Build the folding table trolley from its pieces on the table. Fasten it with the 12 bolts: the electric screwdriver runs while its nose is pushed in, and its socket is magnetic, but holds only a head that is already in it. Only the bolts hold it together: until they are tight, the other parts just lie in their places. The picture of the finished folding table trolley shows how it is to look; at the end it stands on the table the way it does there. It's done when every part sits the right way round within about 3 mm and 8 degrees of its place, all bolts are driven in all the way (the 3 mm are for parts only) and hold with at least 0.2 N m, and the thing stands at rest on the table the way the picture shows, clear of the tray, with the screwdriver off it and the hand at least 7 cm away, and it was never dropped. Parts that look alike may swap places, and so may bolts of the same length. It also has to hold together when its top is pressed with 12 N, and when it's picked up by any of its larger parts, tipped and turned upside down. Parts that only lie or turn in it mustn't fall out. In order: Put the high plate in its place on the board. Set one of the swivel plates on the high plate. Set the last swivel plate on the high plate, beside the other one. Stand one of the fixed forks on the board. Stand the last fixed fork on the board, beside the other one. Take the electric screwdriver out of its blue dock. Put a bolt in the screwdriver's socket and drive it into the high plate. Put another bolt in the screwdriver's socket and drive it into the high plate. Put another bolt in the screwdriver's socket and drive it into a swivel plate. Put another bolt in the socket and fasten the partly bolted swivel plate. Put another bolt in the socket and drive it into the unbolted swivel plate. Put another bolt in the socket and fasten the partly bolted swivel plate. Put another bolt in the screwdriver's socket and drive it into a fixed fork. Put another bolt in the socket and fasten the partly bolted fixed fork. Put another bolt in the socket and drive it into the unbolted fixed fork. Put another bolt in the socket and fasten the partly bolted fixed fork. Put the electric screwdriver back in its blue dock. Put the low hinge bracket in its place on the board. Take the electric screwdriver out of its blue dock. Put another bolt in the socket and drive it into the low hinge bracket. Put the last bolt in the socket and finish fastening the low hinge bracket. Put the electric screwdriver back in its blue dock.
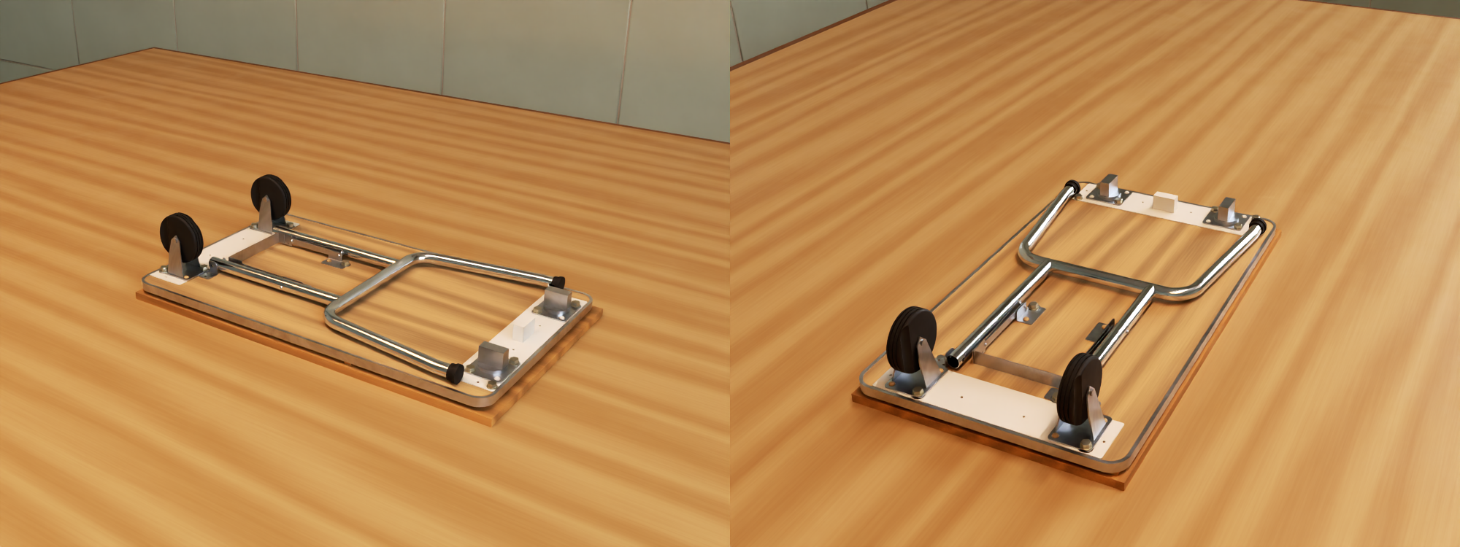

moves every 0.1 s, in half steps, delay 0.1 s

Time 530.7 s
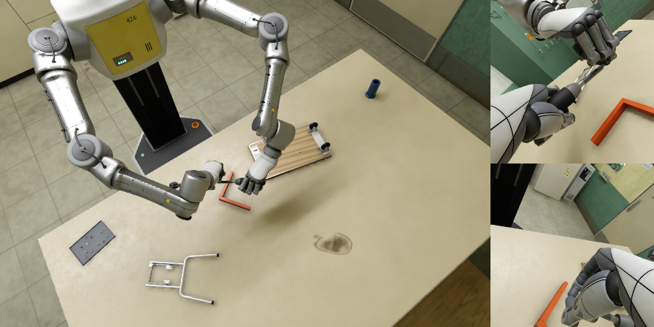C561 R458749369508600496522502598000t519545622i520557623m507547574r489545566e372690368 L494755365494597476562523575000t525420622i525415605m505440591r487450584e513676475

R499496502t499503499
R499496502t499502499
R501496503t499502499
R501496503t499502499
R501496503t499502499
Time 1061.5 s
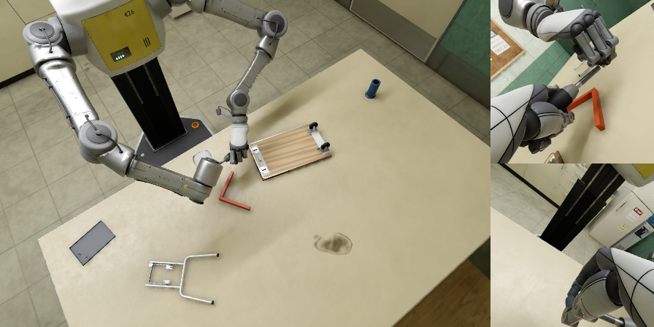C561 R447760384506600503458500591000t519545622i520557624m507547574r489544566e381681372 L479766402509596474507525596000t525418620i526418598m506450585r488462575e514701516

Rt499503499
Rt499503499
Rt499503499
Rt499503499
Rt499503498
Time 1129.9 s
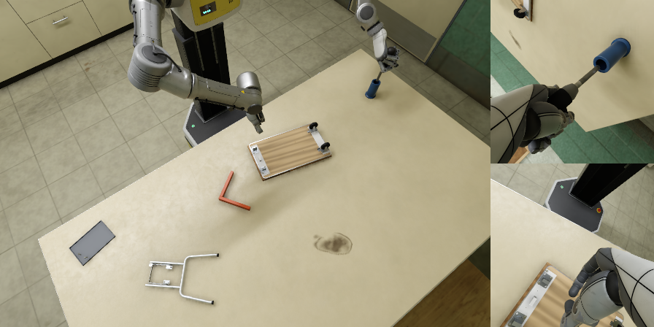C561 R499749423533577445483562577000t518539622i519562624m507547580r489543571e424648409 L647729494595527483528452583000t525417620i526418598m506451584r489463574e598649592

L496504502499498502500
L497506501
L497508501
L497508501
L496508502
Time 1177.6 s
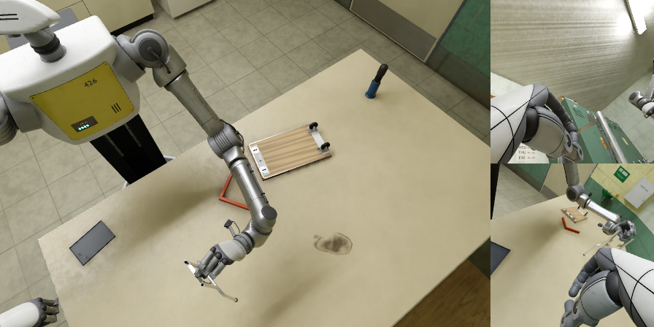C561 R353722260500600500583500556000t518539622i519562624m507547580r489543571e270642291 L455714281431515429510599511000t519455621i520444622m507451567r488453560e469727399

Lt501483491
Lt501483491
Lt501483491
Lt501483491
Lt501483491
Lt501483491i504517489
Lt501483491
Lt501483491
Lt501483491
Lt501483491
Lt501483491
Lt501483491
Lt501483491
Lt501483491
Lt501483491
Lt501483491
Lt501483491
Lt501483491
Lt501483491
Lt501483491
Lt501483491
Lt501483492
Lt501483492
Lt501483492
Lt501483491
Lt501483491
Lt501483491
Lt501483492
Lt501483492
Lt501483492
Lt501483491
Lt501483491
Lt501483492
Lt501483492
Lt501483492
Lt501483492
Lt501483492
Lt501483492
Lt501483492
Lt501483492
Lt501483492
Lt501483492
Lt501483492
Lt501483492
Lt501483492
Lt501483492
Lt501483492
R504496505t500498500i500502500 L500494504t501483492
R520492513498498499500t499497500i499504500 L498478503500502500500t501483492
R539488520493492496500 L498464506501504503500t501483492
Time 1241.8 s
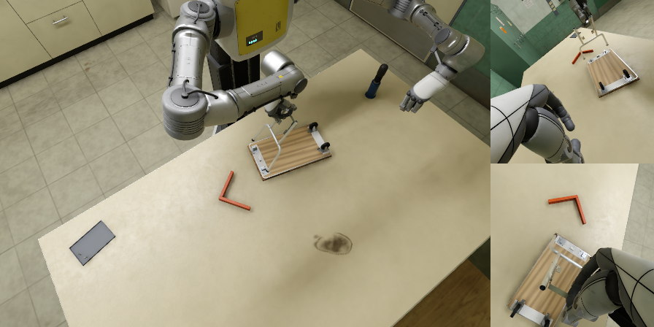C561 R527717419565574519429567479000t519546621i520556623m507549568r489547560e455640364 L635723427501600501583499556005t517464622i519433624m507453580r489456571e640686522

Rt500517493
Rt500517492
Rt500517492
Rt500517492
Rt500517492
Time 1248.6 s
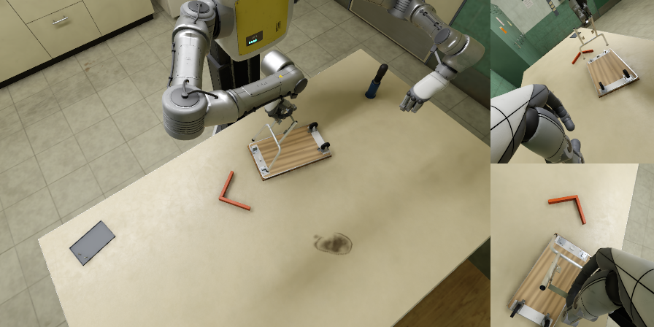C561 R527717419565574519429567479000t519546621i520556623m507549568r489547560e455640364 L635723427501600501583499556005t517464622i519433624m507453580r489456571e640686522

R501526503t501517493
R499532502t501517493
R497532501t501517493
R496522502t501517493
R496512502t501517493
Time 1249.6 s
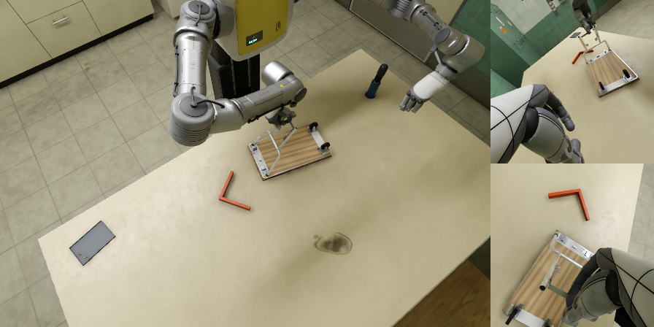C561 R527727419564574519429567479000t519548621i520554622m507549568r489547560e457646364 L635723427501600501583499556005t517464622i519433624m507453580r489456571e640686522

Rt501517492i503483490
Rt501516492
Rt501516492
Rt501516492i503483488
Rt502518492i504482488
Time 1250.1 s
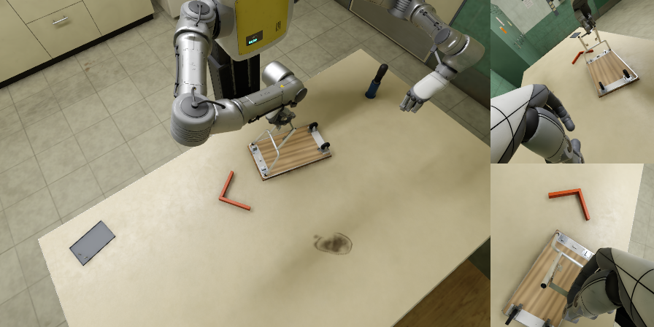C561 R527728419564574519429567479000t520550620i520553622m507549568r489547560e458647364 L635723427501600501583499556005t517464622i519433624m507453580r489456571e640686522

Rt502517492
Rt502517492i504482487
Rt501516492
Rt501517492i504481486
Rt501517492
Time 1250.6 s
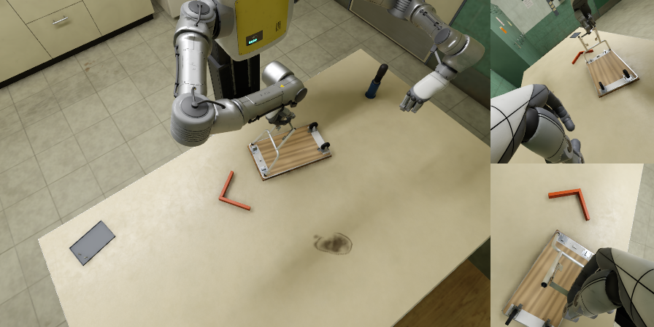C561 R527728419564574519429567479000t520552619i520554623m507549568r489547560e458647364 L635723427501600501583499556005t517464622i519433624m507453580r489456571e640686522

Rt501517492
Rt501516492i504480486
Rt501517492m500500501
Rt501517492
Rt501517492
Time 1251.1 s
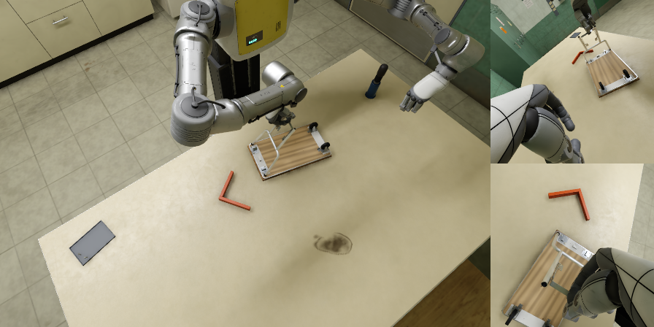C561 R527728419564574519429567479000t520552620i520554623m507549568r489547560e458647364 L635723427501600501583499556005t517464622i519433624m507453580r489456571e640686522

Rt501517492
Rt501517491m500500499
Rt501517492
Rt501517491
Rt501517492
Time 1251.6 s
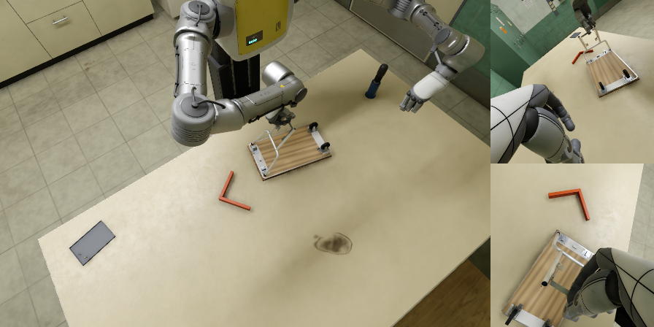C561 R527728419564574519429567479000t520552620i520554624m507549568r489547560e458647364 L635723427501600501583499556005t517464622i519433624m507453580r489456571e640686522

Rt501517491
Rt501517491
Rt501517491
Rt501517492
Rt501517492
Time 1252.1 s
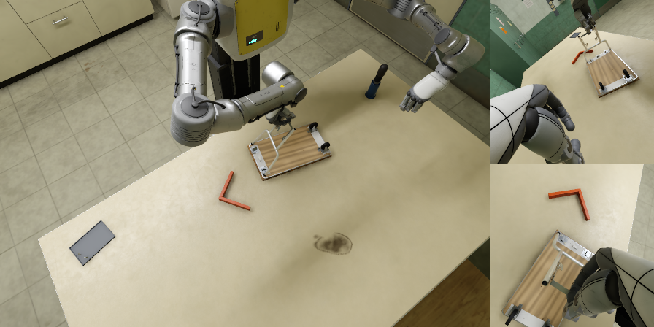C561 R527728419564574519429567479000t520552620i520554623m507549567r489547560e458647364 L635723427501600501583499556005t517464622i519433624m507453580r489456571e640686522

Rt501517491
Rt501517491
Rt501517491
Rt501517491
Rt501517491
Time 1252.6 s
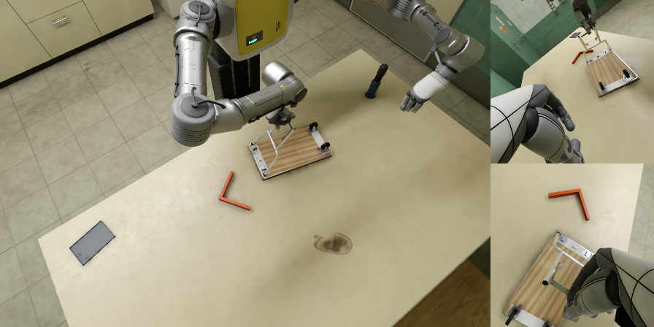C561 R527728419564574519429567479000t520552620i520554624m507549567r489547560e458647364 L635723427501600501583499556005t517464622i519433624m507453580r489456571e640686522

Rt501517492
Rt501517492
Rt501517492
Rt501517492
Rt501517492
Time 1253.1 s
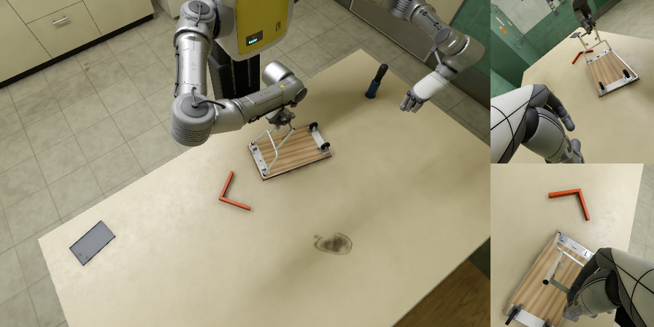C561 R527728419564574519429567479000t520552620i520554624m508549567r489547560e458647364 L635723427501600501583499556005t517464622i519433624m507453580r489456571e640686522

Rt502517491
Rt501517491
Rt501512495i503486492m499500501r500499501
Rt501508496i502489494m499499503r500499502
Rt503523488i506476483m500499502
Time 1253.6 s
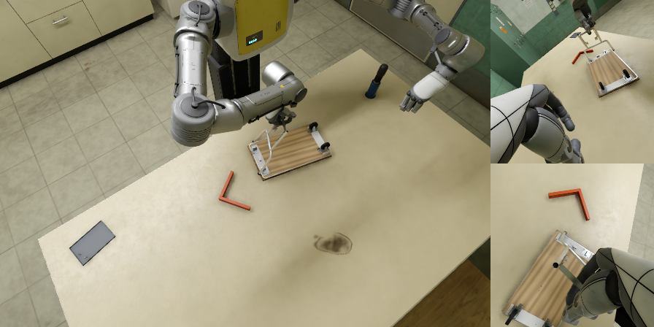C561 R527728419564574519429567479000t519548622i519557625m507549568r489546561e458647364 L635723427501600501583499556005t517464622i519433624m507453580r489456571e640686522

Rt501510495i503486492m500500502
Rt503523488i505476483
Rt503523488m500501499r500500499
Rt503523488
Rt501508496i502488493m500500499
Rt501507497i502489494m500499502r500499501
Rt501509496i503487493m500499503r500499502
Rt503523488i506476483m500500501r500500501
Rt501512495i501485491
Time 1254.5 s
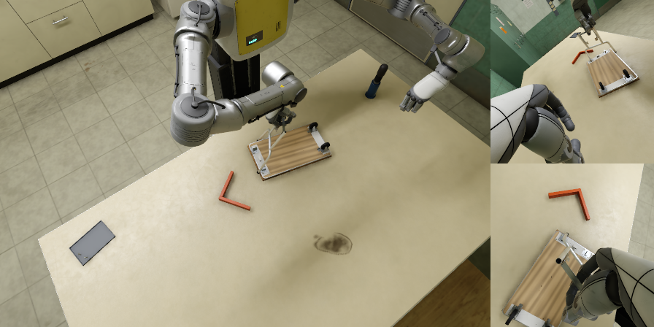C561 R527728419564574519429567479000t519548622i523557626m507548571r489545563e458647364 L635723427501600501583499556005t517464622i519433624m507453580r489456571e640686522

Rt503522489i502476483m500500498r500501499
Rt501509495i501487492m500499500r499500500
Rt501510495m500500501r500500501
Rt501510495m500500502r500499502
Rt503523489i502476483m500500501r501500500
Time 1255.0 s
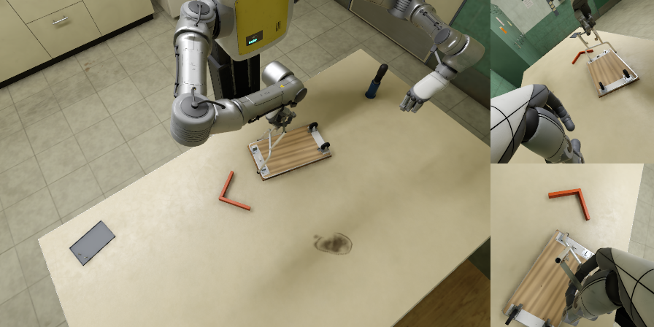C561 R527728419564574519429567479000t519547622i523557625m507548571r489546563e458647364 L635723427501600501583499556005t517464622i519433624m507453580r489456571e640686522

Rt503523489m500500499r500500499
Rt501513494i500485490m500501498r500501498
Rt501508496i501489494m500500499r500500499
Rt501510495i502487492m500500501r500500501
Rt502515493i504484490
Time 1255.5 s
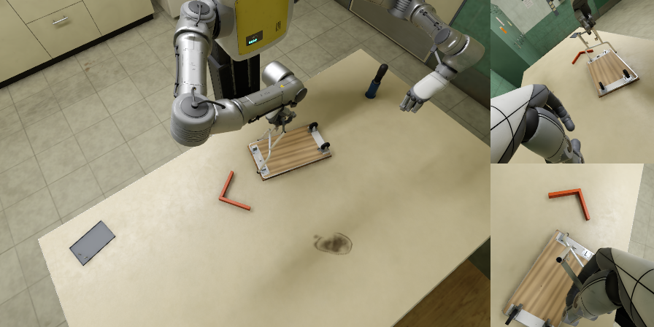C561 R527728419564574519429567479000t519547622i519557625m507548570r489546562e458647364 L635723427501600501583499556005t517464622i519433624m507453580r489456571e640686522

Rt502517492i503481488r500500501
Rt502516493i501482489m500500499r500500499
Rt501514494i503484490m500500499r500500499
Rt501514493
Rt501514494m500500501r500500501
Rt501515493
Rt502516493i504483489
Rt501514494i503484490
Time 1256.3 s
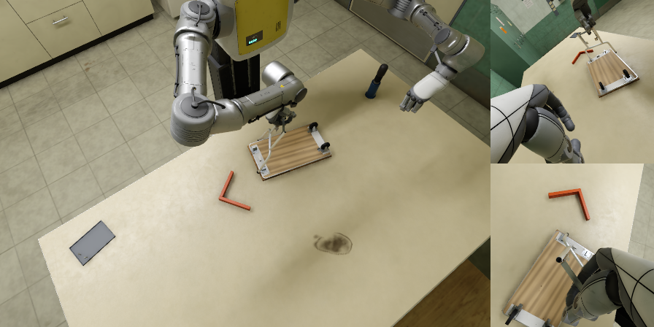C561 R527728419564574519429567479000t519547622i519557625m507548571r489546563e458647364 L635723427501600501583499556005t517464622i519433624m507453580r489456571e640686522

Rt501514493
Rt501514493
Rt501515493
R497496501t502516492i504482488r500500499
R497490501t502516492m500500499
R502486501500498500500t503524488i505477483
R508490503500494500500t503524489i505477484m500500498r500500499
R510496504500494500500t503524489m500501498r500501498
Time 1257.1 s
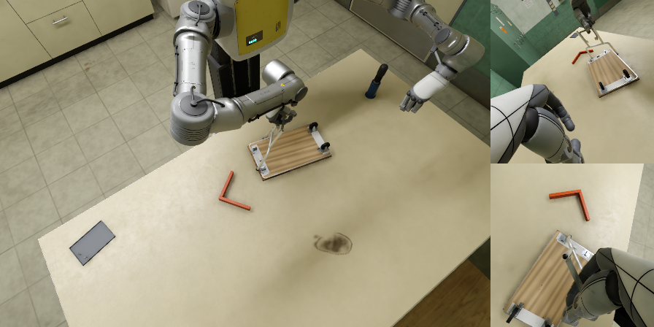C561 R528726419564574520429567478000t519547622i519557625m507548570r489546562e457646364 L635723427501600501583499556005t517464622i519433624m507453580r489456571e640686522

R505500503500496500500t503523488
Rt503523488i505476483
Rt503523488m500500499
Rt500506497i501491495m500499501r500499501
Rt500506497m500499503r500499503
Rt501508496i502490494m500499504r500499504
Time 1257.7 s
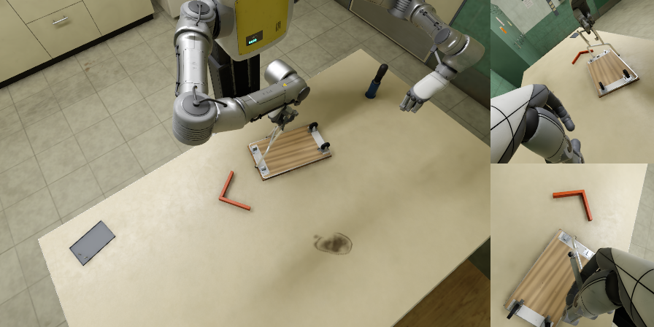C561 R529726420564574521430567476000t519547622i519557625m507548569r489546561e459646364 L635723427501600501583499556005t517464622i519433624m507453580r489456571e640686522

Rt501513494i503485491
Rt502515493i504483489r500500501
Rt502515493m499500500r500500499
Rt503523488i505476483m500501498r500500498
Rt502515493i504483489
Rt501514494i503484490m500500499
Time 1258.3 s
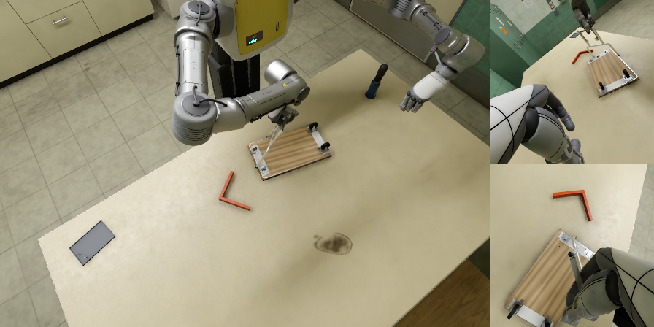C561 R529726420564574521430567476000t519547622i519557625m507548571r489545563e459646364 L635723427501600501583499556005t517464622i519433624m507453580r489456571e640686522

Rt501514494
Rt501511495i503487492m500499502r500500501
Rt500501498i500496496m500499505r500499504
Rt498492500i499506498m500500504r500499506
Rt498489500i499509499m500498505r500499506
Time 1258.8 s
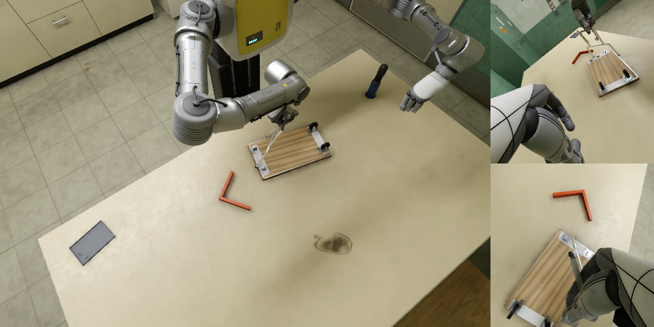C561 R529726420564574521430567476000t519546621i519557624m507547573r489545565e459646364 L635723427501600501583499556005t517464622i519433624m507453580r489456571e640686522

Rt498491501m500499504r500499505
Rm500499504
hold
Rm500501502
hold
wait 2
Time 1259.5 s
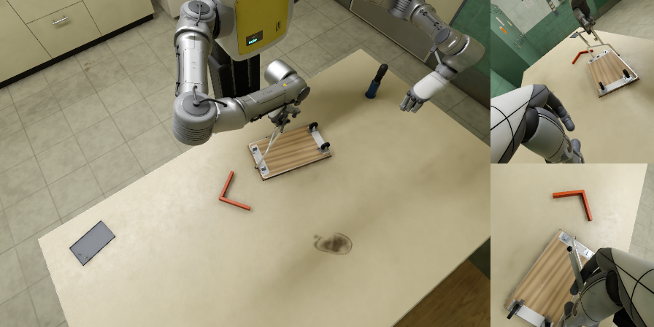C561 R529726420564574521430567476004t517536622i518566624m507546580r489543571e459646364 L635723427501600501583499556005t517464622i519433624m507453580r489456571e640686522

hold
hold
hold
hold
hold
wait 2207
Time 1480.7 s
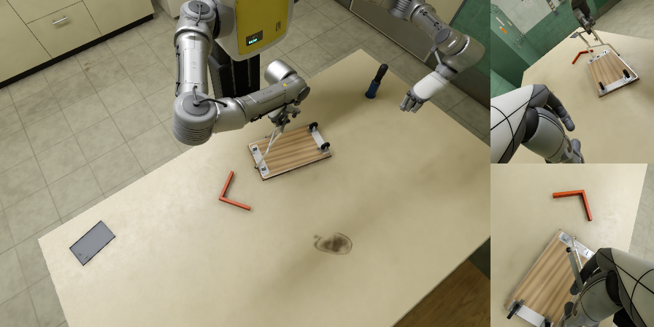C561 R529726420564574521430567476004t517536622i518566624m507546580r489543571e459646364 L635723427501600501583499556005t517464622i519433624m507453580r489456571e640686522

hold
hold
hold
hold
hold
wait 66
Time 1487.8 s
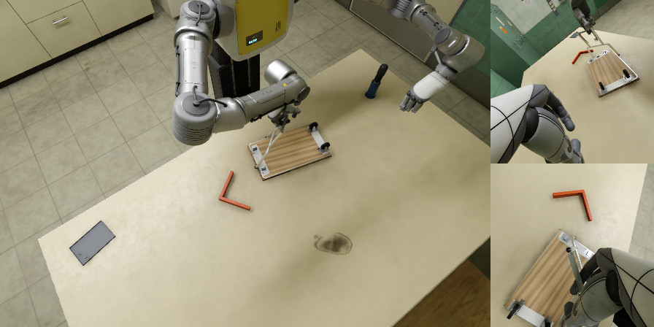C561 R529726420564574521430567476004t517536622i518566624m507546580r489543571e459646364 L635723427501600501583499556005t517464622i519433624m507453580r489456571e640686522

hold
hold
hold
hold
hold
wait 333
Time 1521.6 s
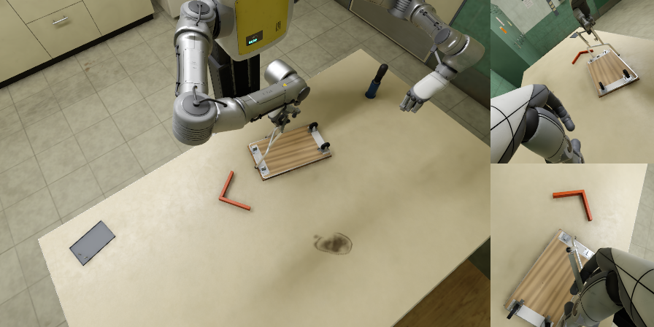C561 R529726420564574521430567476004t517536622i518566624m507546580r489543571e459646364 L635723427501600501583499556005t517464622i519433624m507453580r489456571e640686522

hold
hold
hold
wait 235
R497494501
R497476501
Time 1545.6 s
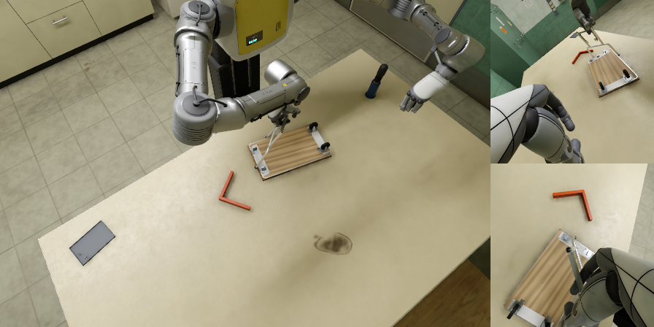C561 R529726420564574521430567476004t517536622i518566624m507546580r489543571e459646364 L635723427501600501583499556005t517464622i519433624m507453580r489456571e640686522

R495456497497494501500
R484450480488474504500
R475456461479454508500
R466470445473444509500i500499500
R459482434473438509500
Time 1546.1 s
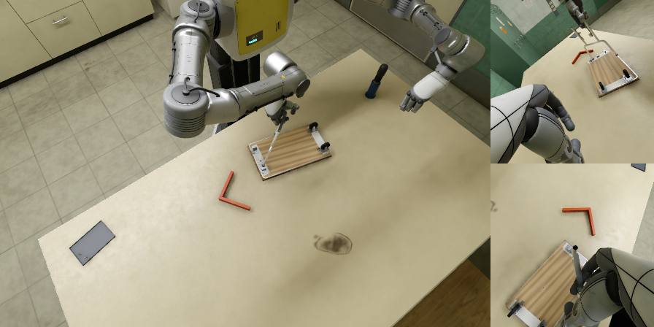C561 R526716415557578526434562458005t517536622i518567624m507546580r489543571e454637365 L635723427501600501583499556005t517464622i519433624m507453580r489456571e640686522

R457492430472438511500e440466509
R455500429470438509500m499501501
R455506426470438509500
R451510421470440509500
R447512419470440509500
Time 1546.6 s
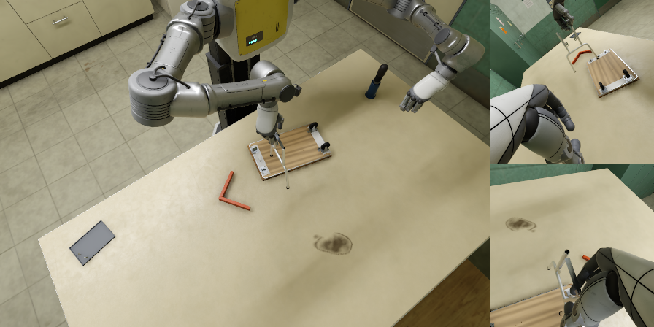C561 R515715396532590531468541414005t517536622i518566624m507547580r489543571e437629367 L635723427501600501583499556005t517464622i519433624m507453580r489456571e640686522

R446512418471442508500i500498499e417488525
R447512419472444506500
R449512420474446507500
R451512421474450507500
R451512424477452507500
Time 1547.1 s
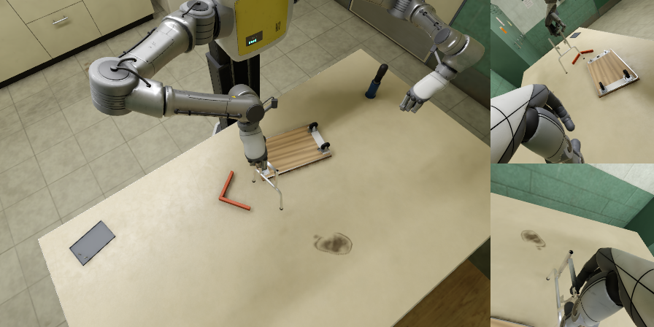C561 R501719373510598519518517403005t517536622i518566624m506547580r489543571e414627375 L635723427501600501583499556005t517464622i519433624m507453580r489456571e640686522

R453512429480458506500i500499500
R455510436482466505500
R463506443486474503500i500500501
R468504449490480501500i499500500e478496517
R475502458493488500500i500500499
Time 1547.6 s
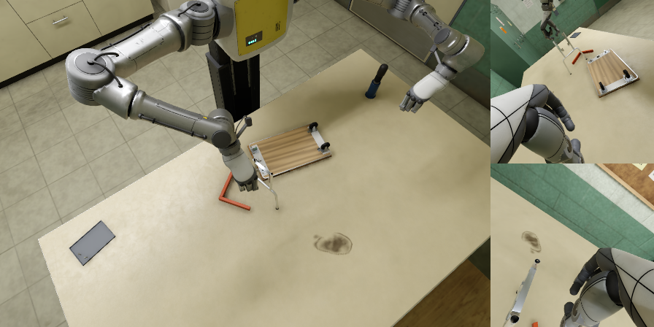C561 R489722354500600504551503414005t517536622i518566624m506547580r489543571e400628383 L634723427501600501583499556005t517464622i519433624m507453580r489456571e640686522

R480500468496494500500i500500499
R486498484
R495498497
hold
R501498503
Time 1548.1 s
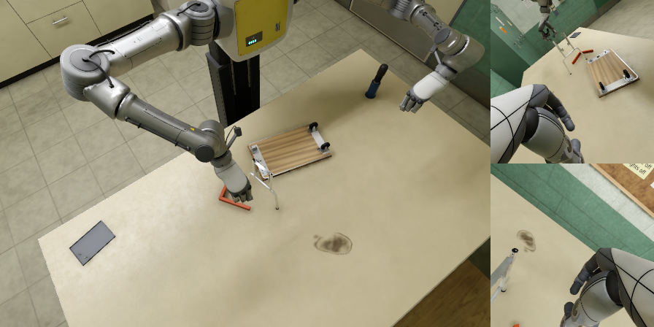C561 R484722347500600501557501418005t517536622i518566623m506547581r489543571e397627385 L634723427501600501583498556005t517464622i519433624m507453580r489456571e640687522

hold
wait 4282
R503498507507508504500t500502500i500499500m500500499
R507498512515518510500t500505499i500496499m500500497r500500498
R511498512526526514500t501505498i501495498m500500496r500500497
R512498510537536516500t500499500i500500501m500500501r500500501
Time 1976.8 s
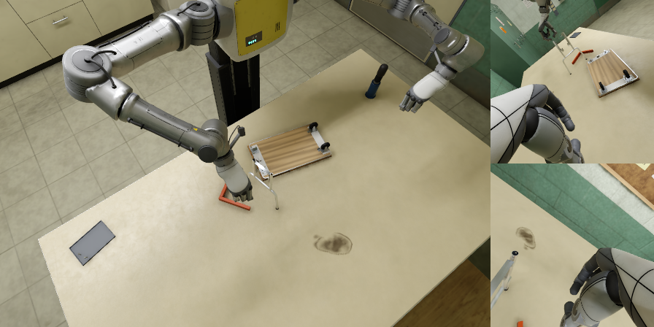C561 R485722348497600506551507414003t518538622i519565623m506547579r489543571e399627383 L634723427501600501583498556005t517464622i519433624m507453580r489456571e640687522

R509498508544542516500m500500502r500500502
R507498507547542516500
R506498506549542512500m500500501
R504500505550544508500
R501502506548544502500
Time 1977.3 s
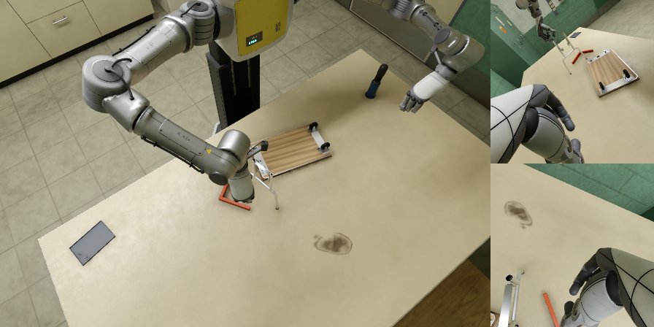C561 R487722351494588548514548413004t517537622i519566624m507547579r489543571e412628376 L635723427501600501583498556005t517464622i519433624m507453580r489456571e640687522

R498502506549544498500e517528485
R497504508549544493500
R497506508550544489500
R496506510547544485500
R498506511545544481500
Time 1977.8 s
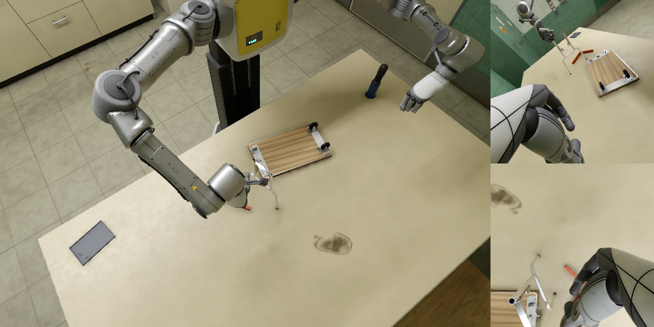C561 R489722354523556580485583446004t517537622i519566624m507547580r489544571e414636373 L635723427501600501583499556005t517464622i519433624m507453580r489456571e640686522

R498506515543542478500
R499506516538542477500
R501506517534538477500
R504504517528532478500
R510504521518524483500e483518508
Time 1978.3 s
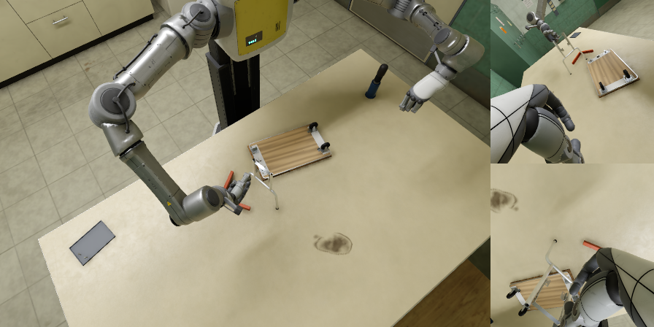C561 R490723357561517578490599487004t517537622i519566624m507547580r489544571e405647376 L634723427501600501583499556005t517464622i519433624m507453580r489456571e640686522

R519504529509514489500
R521502530
R520502525501502498500
R514500516
hold
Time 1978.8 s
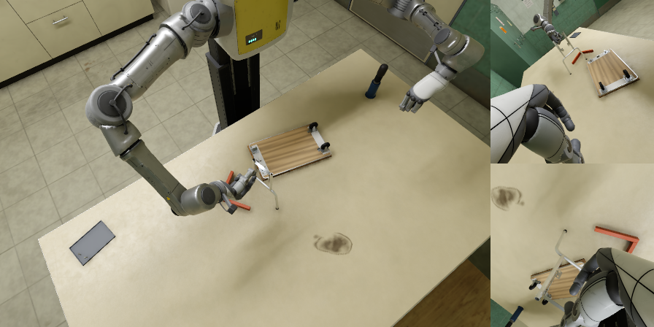C561 R495724362571504571498600497004t517537622i519566624m507547580r489544571e402650377 L634723427501600501583499556005t517464622i519433624m507453580r489456571e640686522

hold
hold
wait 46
R500498504
R506498509
R510498514500498500500
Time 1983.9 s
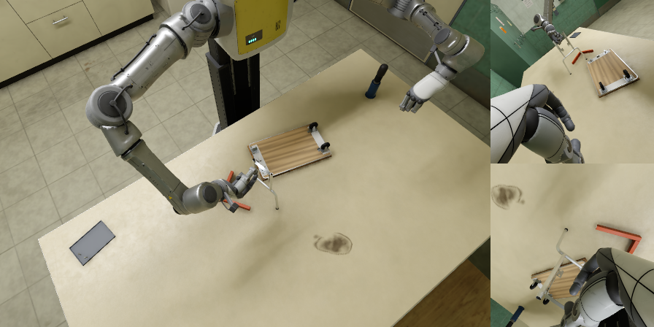C561 R496724363571504571498600497004t517537622i519566624m507547580r489544571e402650377 L634723427501600501583498556005t517464622i519433624m507453580r489456571e640686522

R514498516
R515498514
R514498516
R511498516
R509498513
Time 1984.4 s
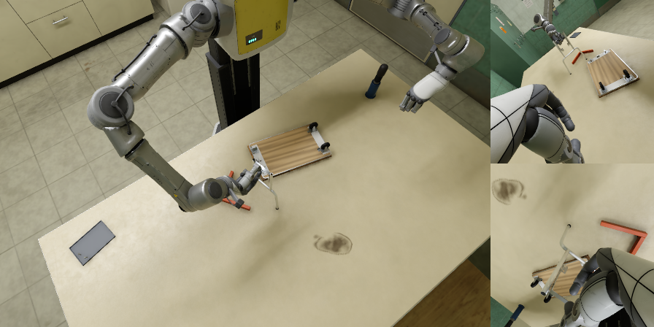C561 R499724366570503571498600497004t517537622i519566624m507547580r489544571e403650377 L634723427501600501583498556005t517464622i519433624m507453580r489456571e640686522

R506498509
R505498508
R505500508
hold
hold
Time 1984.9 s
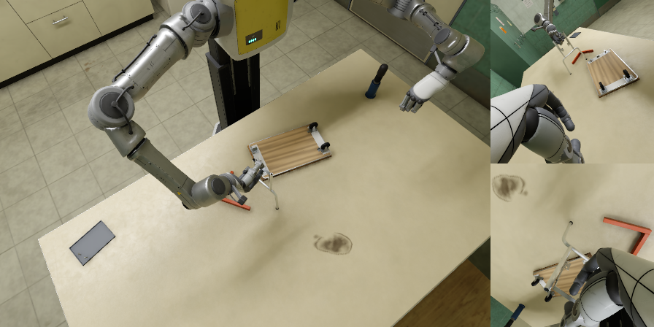C561 R501724368570504571498600497004t517537622i519566624m507547580r489544571e403650376 L634723427501600501583498556005t517464622i519433624m507453580r489456571e640686522

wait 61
R499498502
hold
R500498500t500502500i500496499
Rt501504501i501494500
R499498502
Rt501505500i501495500
Rt501506500i500494500
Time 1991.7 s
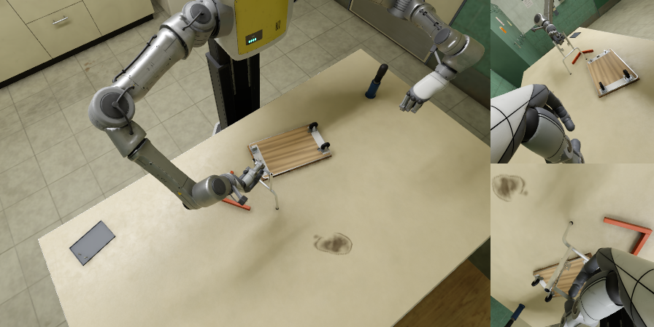C561 R501724368570503571498600497000t518540623i519561624m507547580r489544571e403651376 L634723427501600501583498556005t517464622i519433624m507453580r489456571e640686522

Rt500502499i500498499
Rt501508497i501492496m500500498r500500498
Rt502515492i503486490m500500496r500500497
Rt502521489i504481487r500500497
Rt502520490m500500497r500500497
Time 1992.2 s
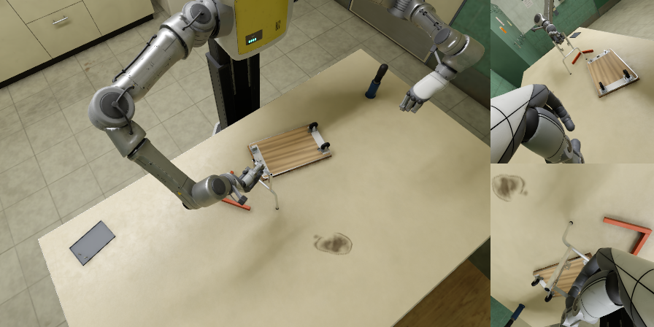C561 R501724368570504571498600497000t519545621i520555622m507547577r489544569e403651376 L634723427501600501583498556005t517464622i519433624m507453580r489456571e640686522

Rt502520491i504483489m500500497r500500497
Rt502520491m500500497r500500497
Rt502519491m500500497r500501497
Rt502519491m500500497r500501497
Rt502519491m500500497r500501497
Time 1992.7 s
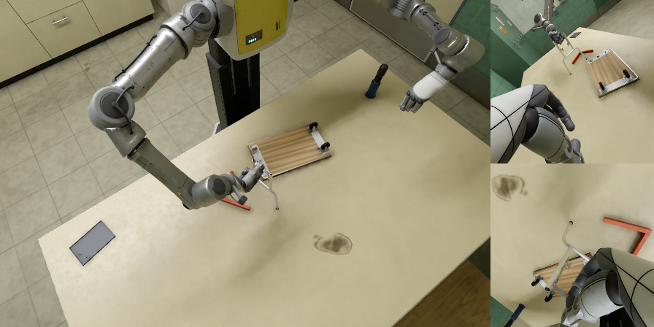C561 R501724368570504571498600497000t519545621i520555622m507547573r489544564e403650376 L634723427501600501583498556005t517464622i519433624m507453580r489456571e640686522

Rt502519491m500500497r500501497
Rt502519491m500501497
Rt502519491r500501498
Rt502519491r500501499
Rt502519491
Rt502519491
